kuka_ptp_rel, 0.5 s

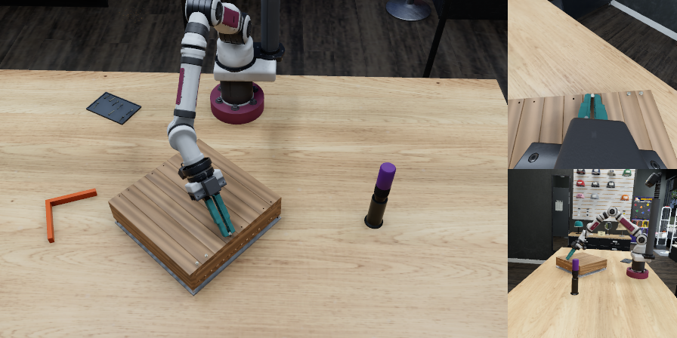R joints 11 45 92 57 39 -116, 556 18 108, 49 42 -76, 64 -77 0, 6. Camera 1241 123 1080, -67 -4 -74, -5 100 -1

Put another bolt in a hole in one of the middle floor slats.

PTP_REL {A1 0.00, A2 0.02, A3 -0.05, A4 -0.11, A5 0.03, A6 0.08}
GRIP(21.2)
